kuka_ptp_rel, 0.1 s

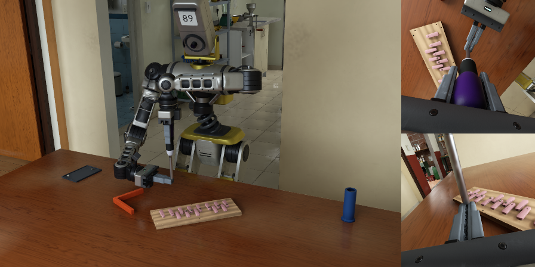R joints 28 8 -31 64 -72 71 -93, 451 60 88, -8 99 -6, 100 8 0, 2. L joints 105 24 -97 92 -76 89 -7, 451 68 258, 0 0 -100, -96 -27 0, 34. Torso joints 403. Base. Camera 1817 891 829, -84 -43 -33, -45 89 -2

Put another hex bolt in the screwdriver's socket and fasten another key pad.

R: GRIP(3.5)
L: PTP_REL {A1 0.18, A2 -0.04, A3 0.15, A4 -0.18, A5 0.18, A6 0.25, A7 -0.10}
L: GRIP(23.9)
